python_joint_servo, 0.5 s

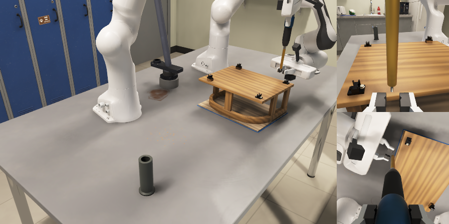R joints 31 21 21 86 -9 73 43, 508 138 369, 2 0 -100, 19 -98 0, 34. L joints -33 38 35 124 63 80 29, 512 154 161, -27 -96 0, -96 27 0, 14. Camera 938 -1093 620, -58 67 -47, 76 65 0
right.servo_j([0.539, 0.375, 0.370, 1.497, -0.154, 1.282, 0.743])
right.gripper.move(0.034)
left.servo_j([-0.584, 0.670, 0.606, 2.168, 1.094, 1.399, 0.505])
left.gripper.move(0.014)

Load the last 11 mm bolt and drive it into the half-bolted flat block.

right.servo_j([0.481, 0.390, 0.342, 1.473, -0.147, 1.286, 0.656])
right.gripper.move(0.000)
left.servo_j([-0.673, 0.597, 0.555, 2.197, 0.960, 1.409, 0.201])
